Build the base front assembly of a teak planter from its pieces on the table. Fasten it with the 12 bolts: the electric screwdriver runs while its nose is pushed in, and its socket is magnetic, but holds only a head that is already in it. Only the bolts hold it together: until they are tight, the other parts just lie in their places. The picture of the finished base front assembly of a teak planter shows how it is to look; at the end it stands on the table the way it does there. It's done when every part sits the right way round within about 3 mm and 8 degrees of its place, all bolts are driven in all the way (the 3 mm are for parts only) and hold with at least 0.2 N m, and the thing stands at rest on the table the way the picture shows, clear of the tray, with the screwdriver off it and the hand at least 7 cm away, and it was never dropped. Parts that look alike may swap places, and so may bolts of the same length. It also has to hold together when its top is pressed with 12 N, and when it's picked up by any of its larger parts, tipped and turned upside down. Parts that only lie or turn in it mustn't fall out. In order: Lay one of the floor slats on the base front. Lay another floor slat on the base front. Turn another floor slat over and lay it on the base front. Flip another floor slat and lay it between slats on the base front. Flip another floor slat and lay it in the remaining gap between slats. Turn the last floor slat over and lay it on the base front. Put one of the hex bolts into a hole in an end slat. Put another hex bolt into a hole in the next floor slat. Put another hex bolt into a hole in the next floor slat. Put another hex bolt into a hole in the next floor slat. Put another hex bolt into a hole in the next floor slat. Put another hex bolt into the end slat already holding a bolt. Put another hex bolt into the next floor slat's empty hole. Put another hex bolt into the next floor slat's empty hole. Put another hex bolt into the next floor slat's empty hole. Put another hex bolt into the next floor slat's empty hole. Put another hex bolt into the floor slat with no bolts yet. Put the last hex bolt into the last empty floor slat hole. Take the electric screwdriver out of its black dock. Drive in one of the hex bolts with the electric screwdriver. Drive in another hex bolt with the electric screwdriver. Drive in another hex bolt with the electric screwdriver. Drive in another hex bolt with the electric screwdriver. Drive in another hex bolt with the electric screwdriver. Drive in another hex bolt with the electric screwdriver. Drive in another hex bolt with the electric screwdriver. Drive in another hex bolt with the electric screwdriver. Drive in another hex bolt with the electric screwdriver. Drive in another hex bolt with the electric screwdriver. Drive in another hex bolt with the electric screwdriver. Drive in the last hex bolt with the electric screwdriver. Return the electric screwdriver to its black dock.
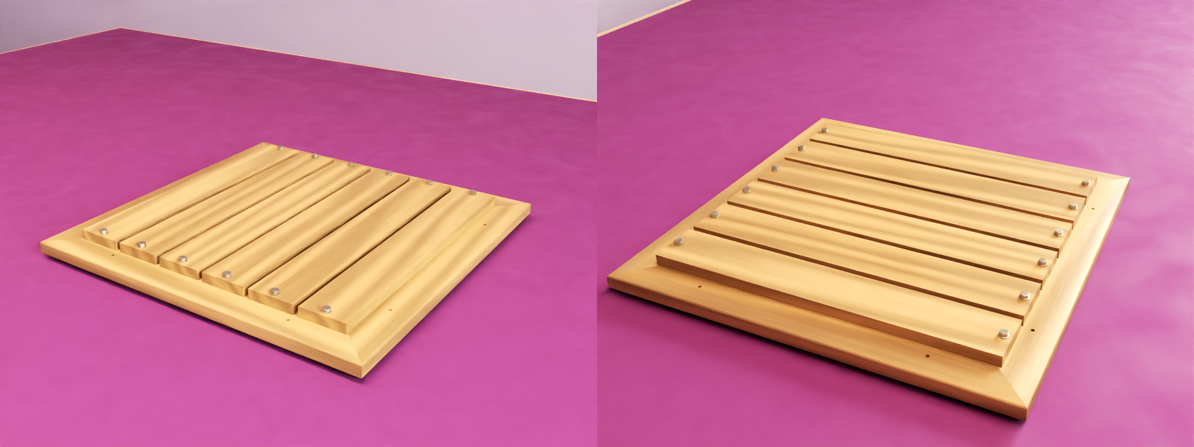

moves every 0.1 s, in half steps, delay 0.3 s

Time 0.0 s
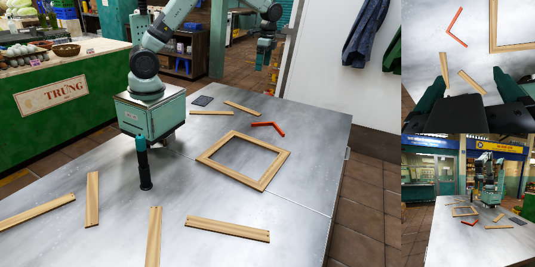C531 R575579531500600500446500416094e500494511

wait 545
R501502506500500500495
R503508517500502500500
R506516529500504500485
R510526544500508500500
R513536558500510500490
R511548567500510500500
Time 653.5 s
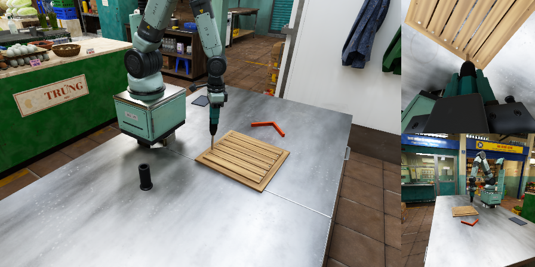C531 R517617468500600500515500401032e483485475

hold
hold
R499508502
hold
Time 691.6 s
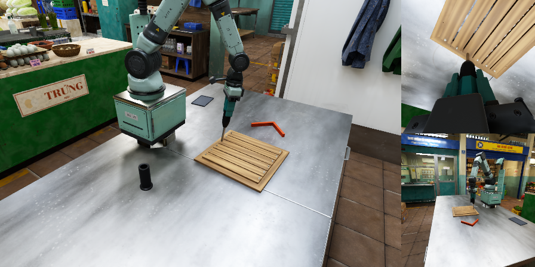C531 R533617485490599501514503401032e496490482

R517500497
R503484500
R497464500499500494500
R492450504499500492500
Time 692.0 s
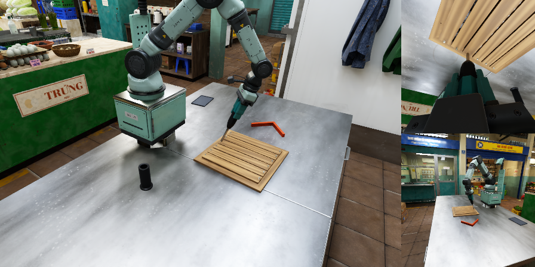C531 R541619484465594504512509401032e509501479

R492456514498500489500
R494466523497500480500
R492476531496500475500
R490484532497500473500
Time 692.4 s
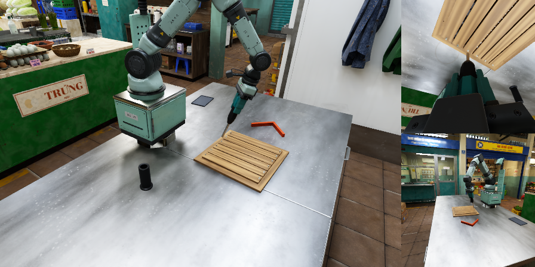C531 R540612485470595504513508401032e504497480

R488492528497500476500
R488496524497500480500
R492496519499500484500
R495496511500500490500
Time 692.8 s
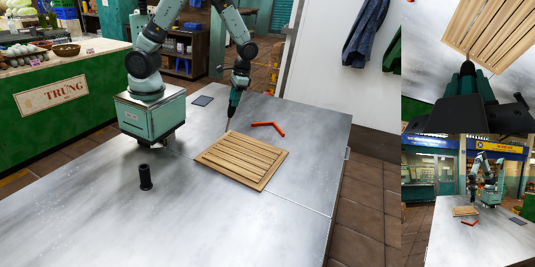C531 R538607491489599501514503401032e493488485

hold
R499498502
hold
hold
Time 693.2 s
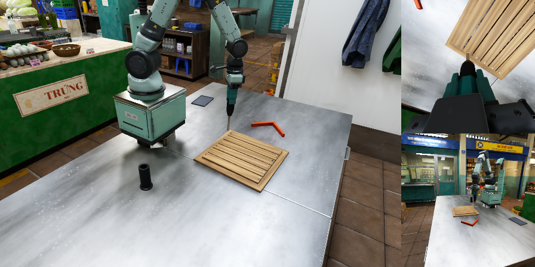C531 R536607495499600500514500401032e488484489

hold
hold
hold
hold
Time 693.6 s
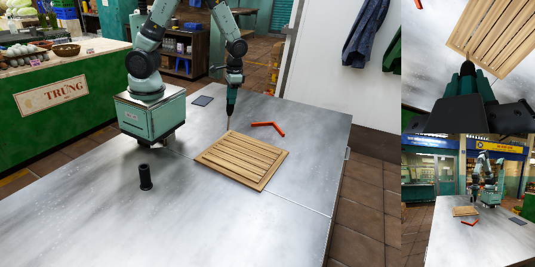C531 R536607495499600500514500401032e487484489

hold
hold
hold
hold
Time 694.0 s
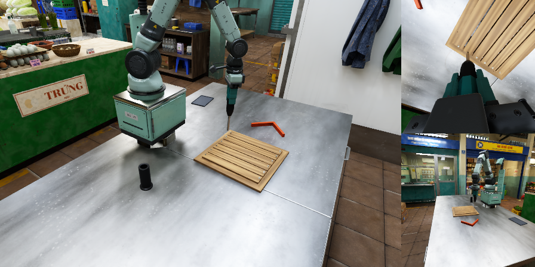C531 R536607495499600500514500401032e487484489

hold
hold
hold
hold
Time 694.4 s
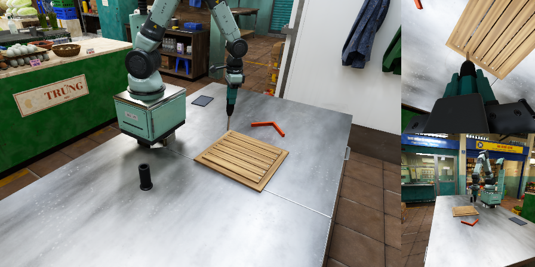C531 R536607495499600500514500401032e487484489

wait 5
R498502499
R496514499
R493522500
R494526501
R498524499
R498520499
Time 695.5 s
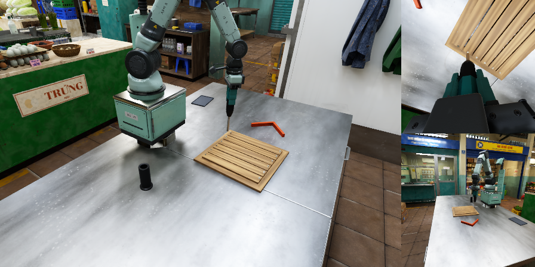C531 R536608495499600500514500401032e488485489

R500516500
R500512500
R500510500
R500510500
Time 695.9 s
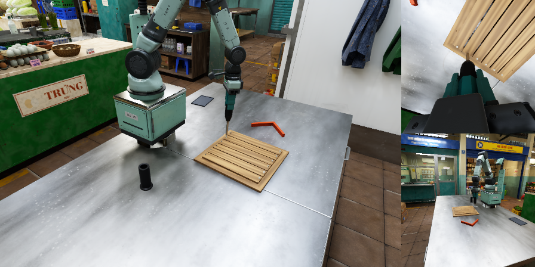C531 R535614495499600500514500401032e492487489

hold
hold
hold
R497506500
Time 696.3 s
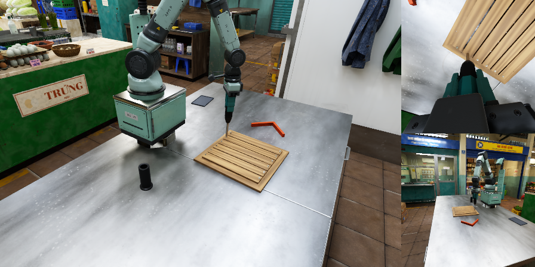C531 R535616495499600500514500401032e494488489

R497508500
hold
R498506499500500500500
hold
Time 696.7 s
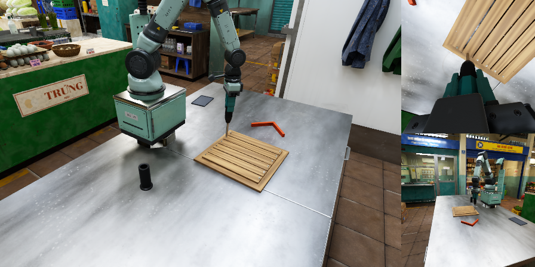C531 R535617495499600500514500401032e494488489

hold
R498508499
hold
hold
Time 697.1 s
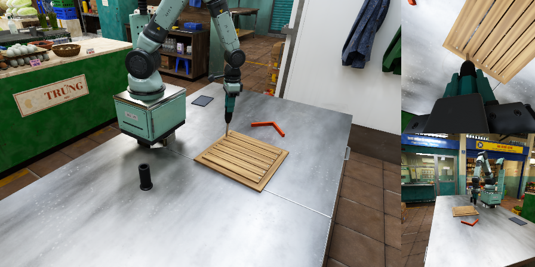C531 R535617495499600500514500401032e494488489

hold
hold
hold
R500508500
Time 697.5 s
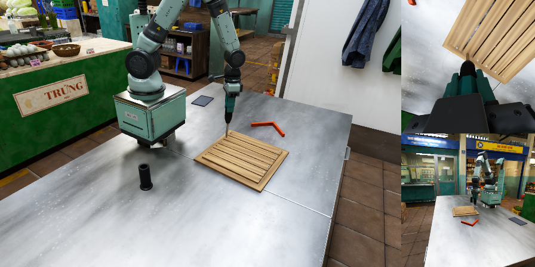C531 R535617495499600500514500401032e494488488

hold
hold
hold
R497508500
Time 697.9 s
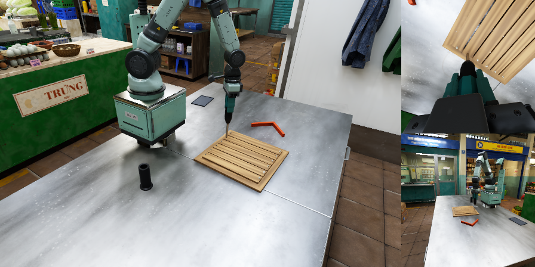C531 R535617495499600500514500401032e495488489

hold
hold
hold
hold
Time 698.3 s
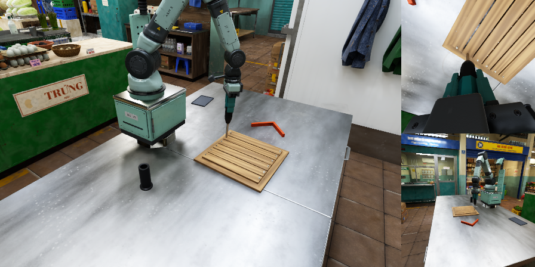C531 R535617495499600500514500401032e495488489

hold
R498508499
hold
hold
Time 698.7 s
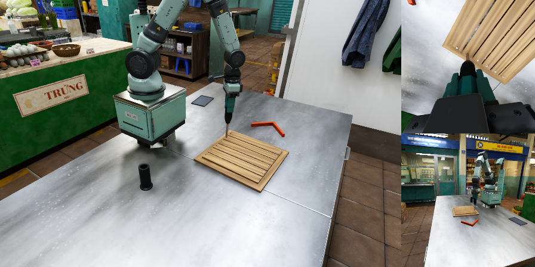C531 R535617495500600500514500401032e495488489

hold
hold
R498508499
hold
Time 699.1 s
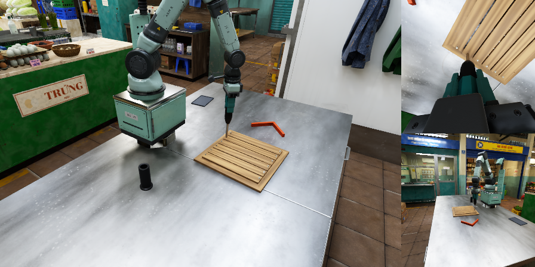C531 R535617495500600500514500401032e495489489

hold
hold
R500508500
hold
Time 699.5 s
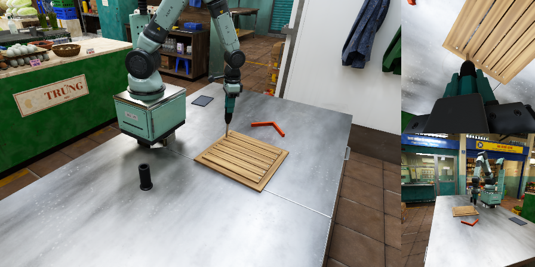C531 R535618495500600500514500401032e495489488

hold
R498508499
hold
hold
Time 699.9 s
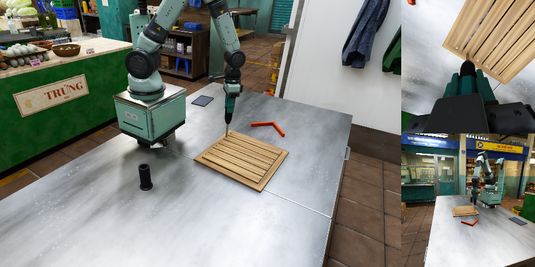C531 R535618495499600500514500401032e495489489

hold
hold
R497508500
hold
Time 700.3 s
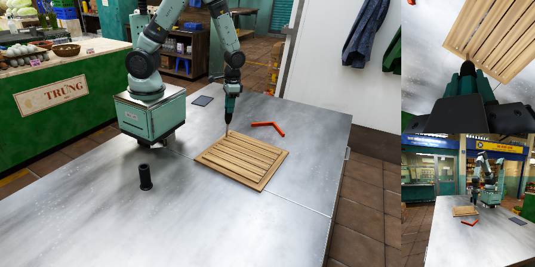C531 R535618495499600500514500401032e495489489

hold
R498508499
hold
hold
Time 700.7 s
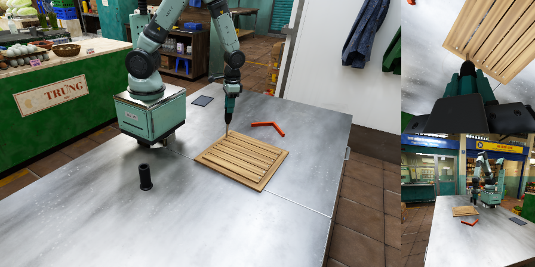C531 R535618495500600500514500401032e495489489

hold
R500508500
hold
hold
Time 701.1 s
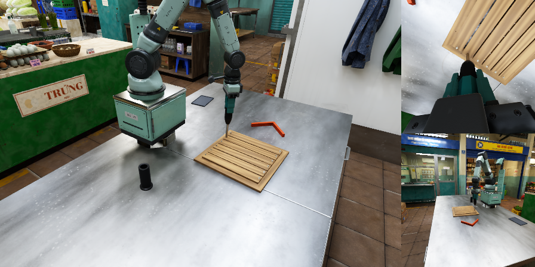C531 R535618495500600500514500401032e495489489

R498508499
hold
hold
hold
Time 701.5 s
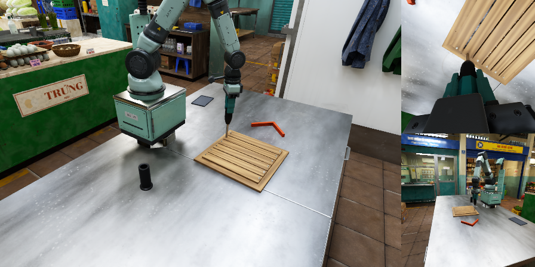C531 R535618495499600500514500401032e495489489

hold
hold
hold
hold
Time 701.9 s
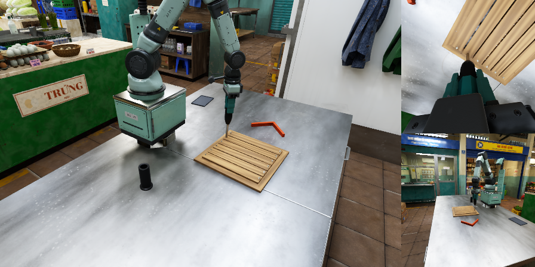C531 R535618495499600500514500401032e495489489

hold
hold
hold
hold
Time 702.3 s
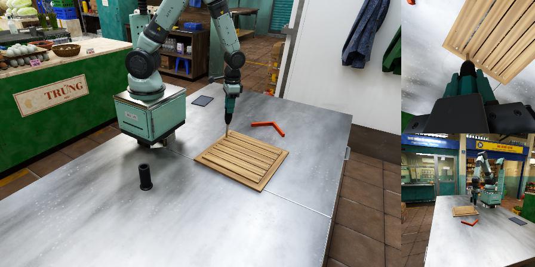C531 R535618495499600500514500401032e495489489

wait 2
R503508500499500502500
R514502500499500512500e521514505
R527498500499500522500
R536502498499500529500
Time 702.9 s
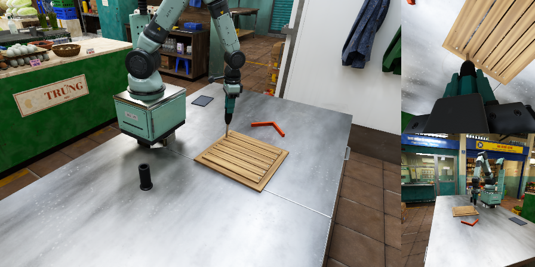C531 R535618495499600500514500401032e495489489

R541506497501500533500
R541508497500500532500
R534508500500500527500
R520502499
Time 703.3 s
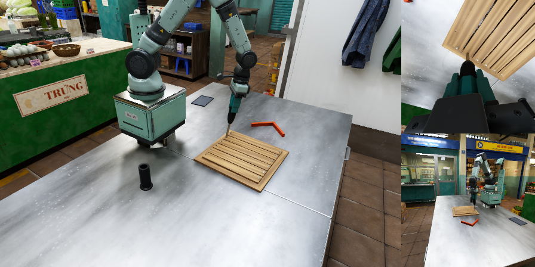C531 R541617495484599500514502401032e503494488

R504490501
R499472502
R495456504499500494500
R493454510499500487500
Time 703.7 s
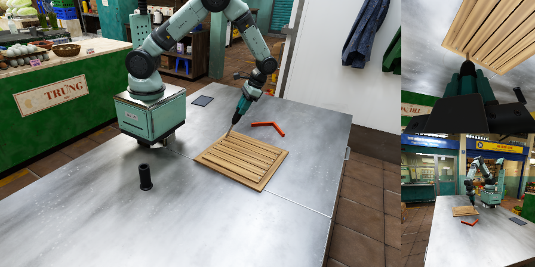C531 R548619494465594501513506401032e513505487

R489462519499500480500
R485472524500500476500
R484484526500500476500
R484490526499500474500
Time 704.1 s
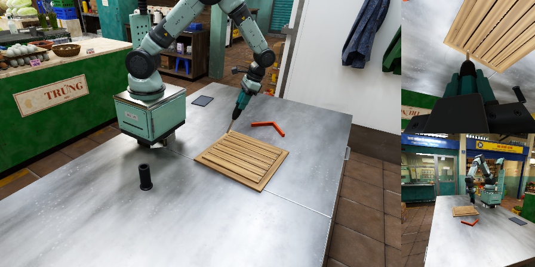C531 R547612495471596500513504401032e507498488

R487494522499500477500
R491494516500500483500
R495496511500500490500
R498496506501500496500
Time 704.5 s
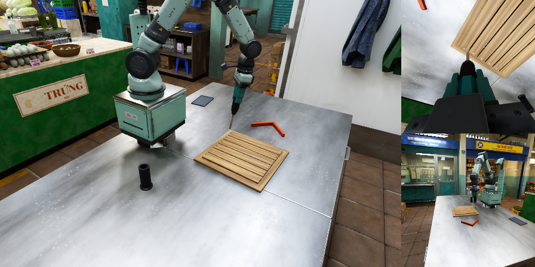C531 R543608501490599500514501401032e496489492

hold
R500498500
hold
hold
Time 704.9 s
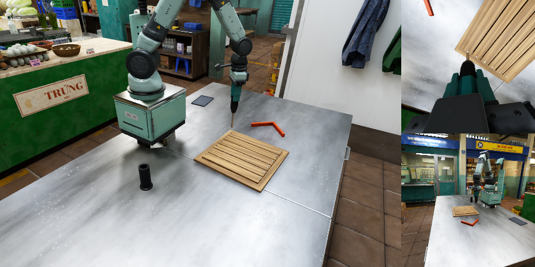C531 R542608504499600500514500401032e492486493

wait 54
R498506499
R496516499
R496524499
R500524500
R500522500
